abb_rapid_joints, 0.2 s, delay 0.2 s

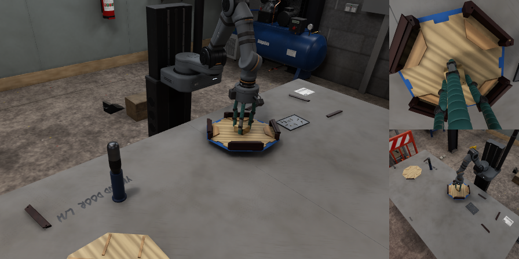R joints -8 22 22 130 -8 32 126, 489 -43 52, 0 0 -100, -53 85 0, 59. Torso joints 665. Base. Camera 1186 -954 715, -63 57 -52, 65 76 4
MoveAbsJ [-8.2,21.8,21.6,130.3,-7.8,32.0,125.9], vmax, fine, tool0;
g_MoveTo 59.2;
Set_torso [665.5];
Set_base [0.0,0.0,0.0];

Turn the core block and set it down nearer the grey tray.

MoveAbsJ [-9.1,22.9,24.4,131.4,-6.9,28.0,128.8], vmax, fine, tool0;
g_MoveTo 50.3;
